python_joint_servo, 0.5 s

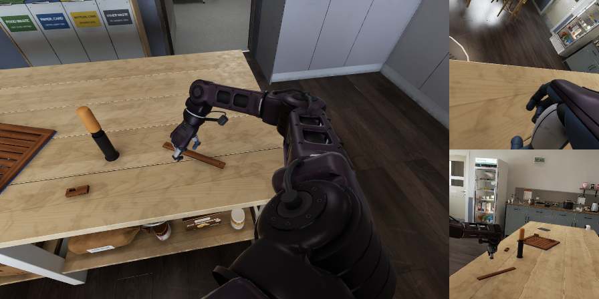R joints 45 64 -53 80 108 -73 -83, 455 -317 842, 5 -4 -100, 7 100 -4, 26, tips 13 13 91, 13 65 92, 5 37 62, -9 34 55, -18 32 50. Torso joints 653. Base. Head -51 50. Camera 98 -62 1369, 41 -50 -77, -77 -63 0
arm.servo_j([0.794, 1.114, -0.925, 1.396, 1.877, -1.272, -1.454])
arm.gripper.move(0.026)
arm.move_thumb(0.013, 0.013, 0.091)
arm.move_index(0.013, 0.065, 0.092)
arm.move_middle(0.005, 0.037, 0.062)
arm.move_ring(-0.009, 0.034, 0.055)
arm.move_little(-0.018, 0.032, 0.050)
torso.move(0.653)
base.move(0.000, 0.000, 0.000)
head.move(-0.886, 0.873)

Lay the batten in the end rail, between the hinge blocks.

arm.servo_j([0.794, 1.113, -0.925, 1.397, 1.875, -1.270, -1.452])
arm.move_index(0.013, 0.066, 0.092)
base.move(-0.032, -0.126, 0.199)
